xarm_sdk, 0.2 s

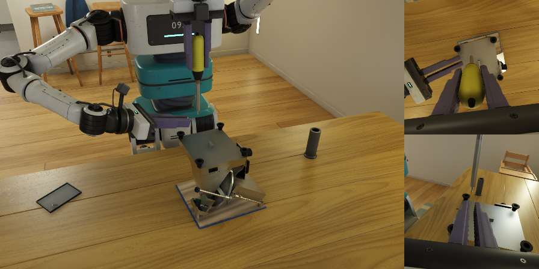R 404 -55 264, -22 93 -29, 97 23 -1, 9. L 389 -10 428, 0 1 -100, -1 100 1, 34. Base. Camera 1229 -258 753, -81 25 -53, 30 96 0
right.set_servo_cartesian([404.3, -55.1, 263.8, -177.8, -73.4, 101.1])
right.set_gripper_position(63)
left.set_servo_cartesian([389.3, -9.5, 427.6, 179.7, 0.2, -179.3])
left.set_gripper_position(224)
base.move(0.0, 0.0, 0.0)

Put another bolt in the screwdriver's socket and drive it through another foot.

right.set_servo_cartesian([404.6, -102.2, 247.8, -177.2, -57.8, 99.5])
right.set_gripper_position(65)
left.set_servo_cartesian([380.3, -35.0, 404.5, 179.7, 0.3, -179.3])
left.set_gripper_position(158)
base.move(-0.1, 0.0, 0.0)
